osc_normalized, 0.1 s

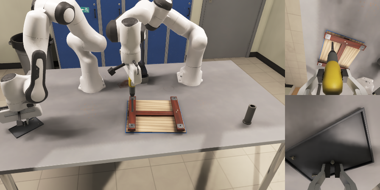R 409 -711 776, 1 0 -100, 23 -97 0, 9. L 499 -134 1049, 0 2 -100, -98 -17 0, 34. Camera 1417 -241 1576, -82 14 -55, 16 99 2

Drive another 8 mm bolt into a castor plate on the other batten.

[0.001, 0.001, -0.002, 0.000, 0.000, 0.000, 0.77, -0.040, 0.043, 0.104, 0.000, 0.000, 0.000, 0.99]
